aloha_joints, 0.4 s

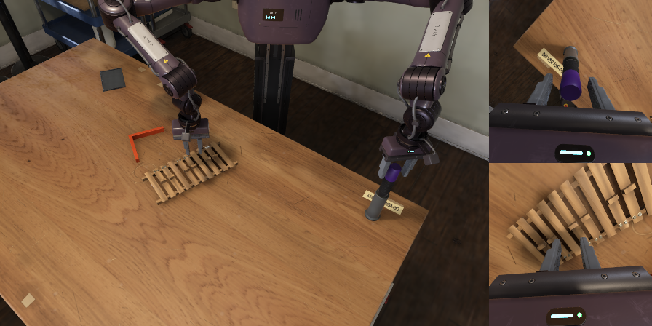R joints 83 63 -107 110 -69 -11 -50, 401 -283 89, 0 0 -100, 10 -99 0, 30. L joints 108 36 -125 73 -70 21 -46, 584 294 208, 1 -1 -100, 14 -99 1, 56. Torso joints 763. Base. Camera 1232 -110 964, -66 0 -75, -2 100 1
[1.887, 0.635, -2.189, 1.278, -1.218, 0.360, -0.798, 0.51, 1.441, 1.101, -1.865, 1.923, -1.199, -0.192, -0.879, 0.27, 0.763, 0.000, 0.000, 0.000]

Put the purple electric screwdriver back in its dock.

[1.984, 0.633, -2.168, 1.281, -1.325, 0.411, -0.827, 0.51, 1.441, 1.101, -1.865, 1.923, -1.199, -0.192, -0.879, 0.27, 0.763, 0.000, 0.000, 0.000]
